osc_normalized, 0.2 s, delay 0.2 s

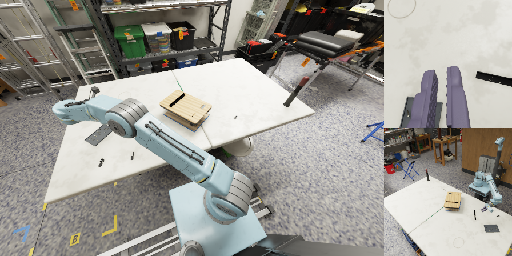R 664 415 198, 71 -41 -57, -50 -87 0, 11. Base. Camera 12 159 673, 58 -21 -78, -34 -94 0

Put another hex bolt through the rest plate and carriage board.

[0.000, 0.000, 0.000, 0.000, 0.000, 0.000, 0.69, 0.000, 0.224, 0.002]
